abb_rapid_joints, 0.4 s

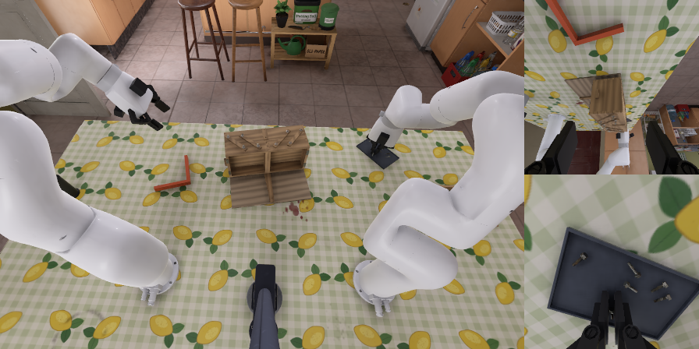R joints -33 29 21 117 -17 37 30, 568 -436 28, 0 0 -100, -50 -86 0, 6. L joints 21 -4 -40 120 31 78 61, 479 353 256, 0 -57 -82, 100 0 0, 75. Camera -89 3 796, 55 2 -83, 4 -100 0
T_ROB_R: MoveAbsJ [-32.7,28.7,21.4,116.8,-16.6,37.4,30.1], vmax, fine, tool0;
T_ROB_R: g_MoveTo 6.0;
T_ROB_L: MoveAbsJ [20.6,-4.2,-39.8,119.7,30.9,78.0,60.6], vmax, fine, tool0;
T_ROB_L: g_MoveTo 75.2;

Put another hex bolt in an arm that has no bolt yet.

T_ROB_R: MoveAbsJ [-32.8,28.2,21.6,117.2,-16.4,37.5,30.0], vmax, fine, tool0;
T_ROB_R: g_MoveTo 0.2;
